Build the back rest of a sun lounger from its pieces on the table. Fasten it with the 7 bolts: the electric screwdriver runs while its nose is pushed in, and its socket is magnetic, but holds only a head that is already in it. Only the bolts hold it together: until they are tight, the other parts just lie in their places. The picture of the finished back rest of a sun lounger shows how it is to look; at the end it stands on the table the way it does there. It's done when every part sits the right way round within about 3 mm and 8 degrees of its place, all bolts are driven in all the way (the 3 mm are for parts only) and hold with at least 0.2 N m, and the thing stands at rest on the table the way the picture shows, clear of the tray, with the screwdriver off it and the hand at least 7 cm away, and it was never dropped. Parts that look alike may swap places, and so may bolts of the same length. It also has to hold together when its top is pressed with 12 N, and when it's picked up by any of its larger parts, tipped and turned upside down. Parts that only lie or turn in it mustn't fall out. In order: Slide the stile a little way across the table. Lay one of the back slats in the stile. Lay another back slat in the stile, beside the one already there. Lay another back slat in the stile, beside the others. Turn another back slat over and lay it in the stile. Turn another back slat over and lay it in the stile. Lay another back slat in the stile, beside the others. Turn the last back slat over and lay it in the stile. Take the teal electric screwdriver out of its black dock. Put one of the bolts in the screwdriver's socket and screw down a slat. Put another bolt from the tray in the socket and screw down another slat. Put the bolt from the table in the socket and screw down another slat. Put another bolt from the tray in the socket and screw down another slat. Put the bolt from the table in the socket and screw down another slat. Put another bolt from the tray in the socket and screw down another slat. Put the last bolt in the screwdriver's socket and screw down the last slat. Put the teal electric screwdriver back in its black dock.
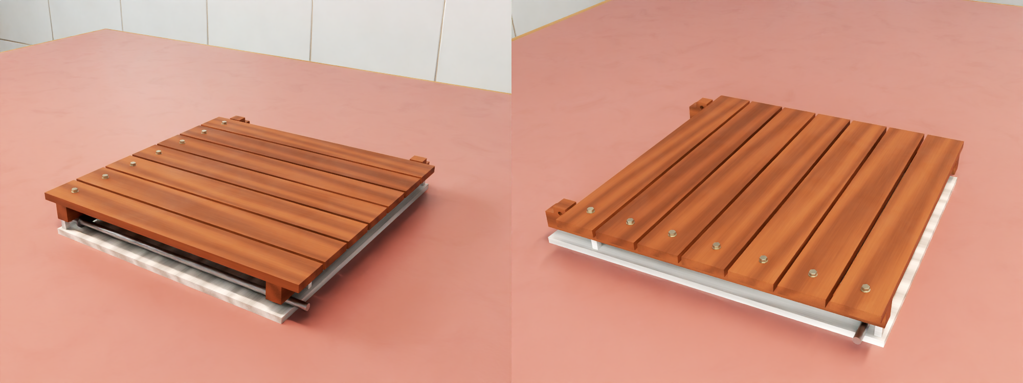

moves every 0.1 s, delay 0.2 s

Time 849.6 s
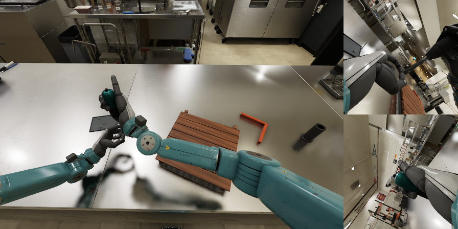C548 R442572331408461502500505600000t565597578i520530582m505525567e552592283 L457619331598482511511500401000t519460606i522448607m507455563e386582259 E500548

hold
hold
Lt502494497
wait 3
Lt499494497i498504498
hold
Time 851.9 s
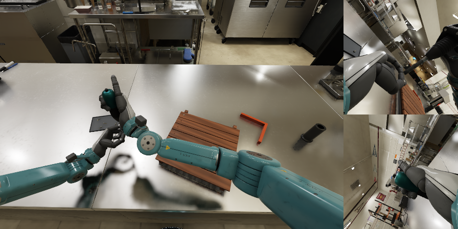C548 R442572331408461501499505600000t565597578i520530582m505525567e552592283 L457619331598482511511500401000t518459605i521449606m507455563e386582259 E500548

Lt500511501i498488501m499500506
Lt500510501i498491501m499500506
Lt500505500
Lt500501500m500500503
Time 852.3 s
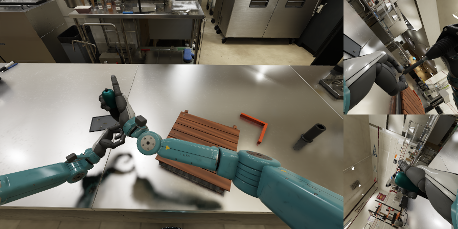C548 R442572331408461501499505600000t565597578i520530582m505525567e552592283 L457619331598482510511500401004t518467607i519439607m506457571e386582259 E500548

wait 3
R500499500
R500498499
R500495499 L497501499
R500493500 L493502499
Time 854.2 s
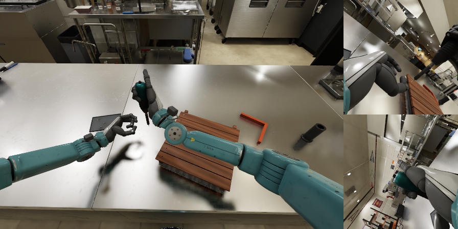C548 R465575346408461509508505600000t565597578i520530582m505525567e569592284 L467623346600507505505500400008t518469607i518436608m506457574e391580270 E500548

R538513524500504500500 L534502527499503514500
R539515525500504499500 L530501524499502512500
R536513522500504499500 L523501518500501509500
R530512518500503499500 L515500512500501507500
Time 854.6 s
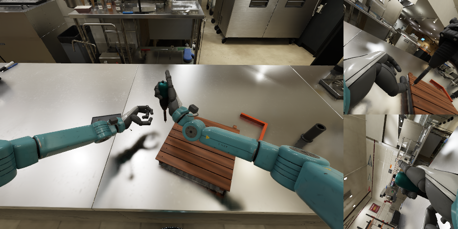C548 R483582357409461515514505599000t565597578i520530582m505525567e578589284 L482624358596527500500500400008t518469607i518436608m506457574e402577282 E500548

R522509513500502499500 L508500506
R515505509500502499500
R509503505
hold
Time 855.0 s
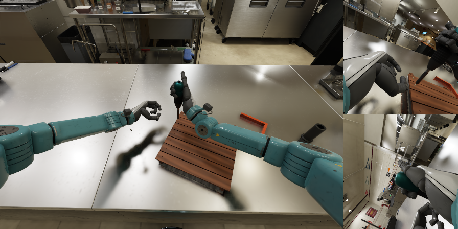C548 R496587365410461518518504598000t565597578i520530582m505525567e582586285 L489625363593537499498500400008t518469607i518436608m506457574e409573289 E500548

hold
hold
hold
hold
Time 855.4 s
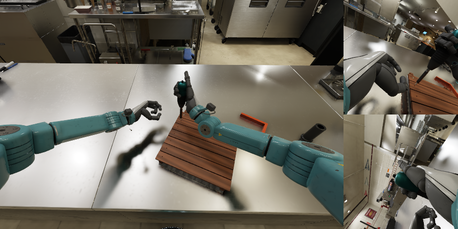C548 R498588366410462519519504598000t565597578i520530582m505525567e583585285 L489625363593537499499500400008t518469607i518436608m506457574e409573289 E500548

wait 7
Lt500504505i499495507m500500505
Lt500516514i499481516m499493525
Lt501530517i498468516m498469545
Lt500533511i504467507m498443542
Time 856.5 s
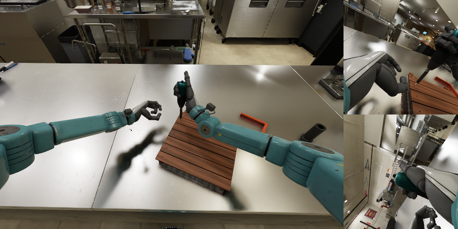C548 R498588366410461519519504598000t565597578i520530582m505525567e583585285 L489625363593537499499500400009t518470608i518435610m506457575e409573289 E500548

Lt499525503i504480500m499445523
Lt497513499i504491498m500471504
Lt497506498m500488499
hold
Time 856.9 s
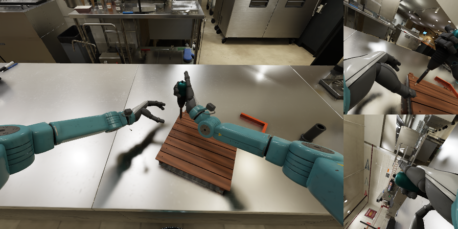C548 R498588366410461519519504598000t565597578i520530582m505525567e583585285 L489625363593537499499500400090t518506625i519397625m504406626e409573289 E500548

hold
hold
hold
hold
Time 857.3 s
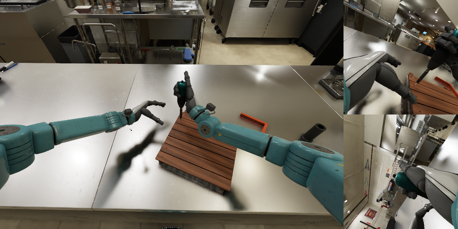C548 R498588366410461519519504598000t565597578i520530582m505525567e583585285 L489625363593537499499500400096t515512623i521398625m504394625e409573289 E500548

hold
hold
hold
hold
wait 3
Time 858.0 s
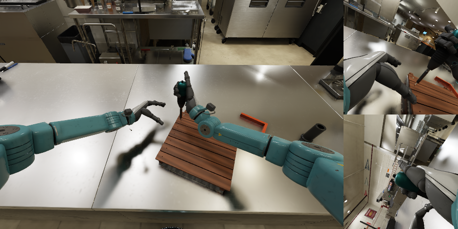C548 R498588366410461519519504598000t565597578i520530582m505525567e583585285 L489625363593537499499500400096t515512622i521398626m504394625e409573289 E500548

hold
hold
hold
hold
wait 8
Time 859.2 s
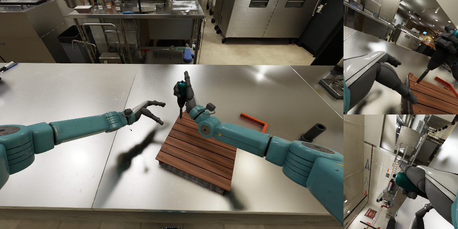C548 R498588366410461519519504598000t565597578i520530582m505525567e583585285 L489625363593537499499500400096t515512622i521398626m504394625e409573289 E500548

hold
hold
hold
hold
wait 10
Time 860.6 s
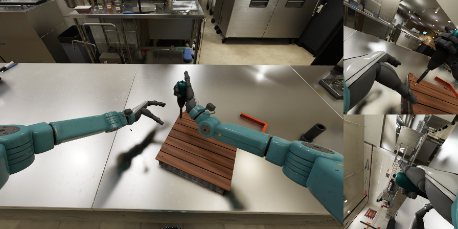C548 R498588366410461519519504598000t565597578i520530582m505525567e583585285 L489625363593537499499500400096t515512622i521398625m504394625e409573289 E500548

hold
hold
hold
hold
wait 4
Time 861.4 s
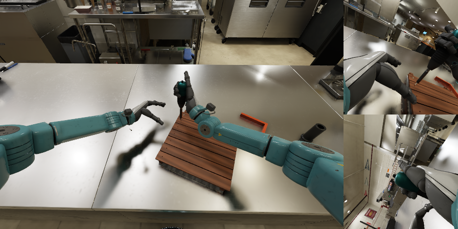C548 R498588366410461519519504598000t565597578i520530582m505525567e583585285 L489625363593537499499500400096t515512622i521398625m504394625e409573289 E500548

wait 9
R500500500
R500501500
R500501500
hold
R500500500
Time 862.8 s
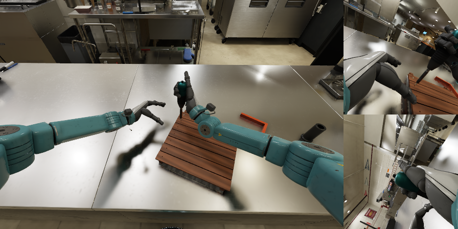C548 R498588366410462519519504598000t565597578i520530582m505525567e583585285 L489625363593537499499500400096t515512622i521398625m504394625e409573289 E500548

R500501500
hold
R501500500
R501500500
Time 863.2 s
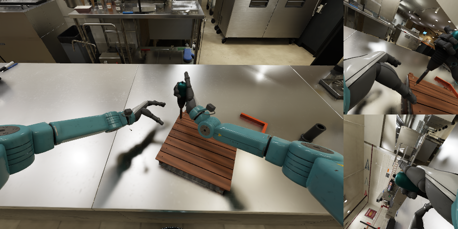C548 R498588366410461519519504598000t565597578i520530582m505525567e583585285 L489625363593537499499500400096t515512623i521398625m504394625e409573289 E500548

hold
R500501501
hold
R500500500
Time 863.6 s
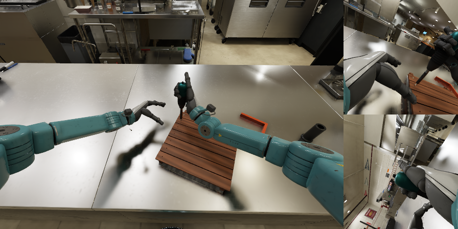C548 R498589366410461519519504598000t565597578i520530582m505525567e583585285 L489625363593537499499500400096t515512622i521398625m504394625e409573289 E500548

R500500500
R500501500
hold
R500500500
